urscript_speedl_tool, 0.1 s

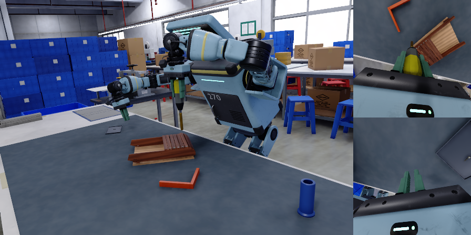R -346 416 1569, 25 96 -10, -80 26 55, 13. L -7 193 1048, 0 100 0, -67 0 75, 33. Base. Camera 513, -2 27 96, 100 8 0

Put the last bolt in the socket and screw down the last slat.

speedl(in_tool([-0.002, 0.235, -0.035, -0.42, 0.16, 0.99]), a=5) # right
rq_move(217) # right
speedl(in_tool([0.000, 0.000, 0.000, 0.00, 0.00, 0.00]), a=5) # left
rq_move(252) # left
set_base([0.000, 0.000, 0.00])
